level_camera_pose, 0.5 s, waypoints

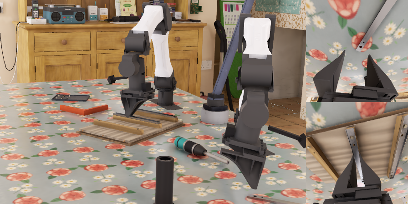R -75 430 1698, 7 100 -5, 59 0 81, 14. L 247 430 1100, -18 98 3, -18 -1 -98, 60. Camera 473, 0 22 98, 100 -2 0
R481608674507600495559500581014 L562608525482598503482499402060

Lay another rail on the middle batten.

R481608675507600495559500581029 L562607525482598503482499402060
